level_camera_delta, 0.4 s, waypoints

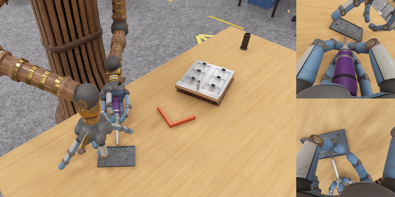R -190 812 588, -1 100 1, -56 -1 83, 12, tips 0 -16 162, 143 0 160, 0 16 163, -145 0 158. L -136 819 754, 10 40 -91, -34 -84 -41, 22, tips 0 21 178, 22 -1 178, 0 -21 177, -19 0 178. Base. Camera 1630, 0 68 74, 100 0 0

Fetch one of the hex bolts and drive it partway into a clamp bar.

R500500500500500500501t500500500i504500497m500500500r500500500 L499495506501500500485t502484491i468498479m502531479r527498483 B500500500
